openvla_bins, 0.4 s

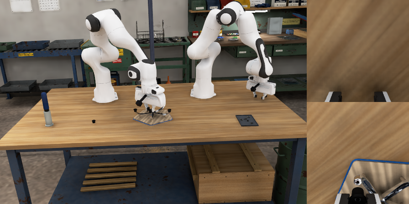R -18 40 1684, 4 93 36, -78 -20 59, 21. L 731 -37 2018, -4 96 29, -65 -25 72, 42. Camera 1493, -4 -93 -36

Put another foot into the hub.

128 135 129 134 129 124 2 128 128 128 128 128 128 135
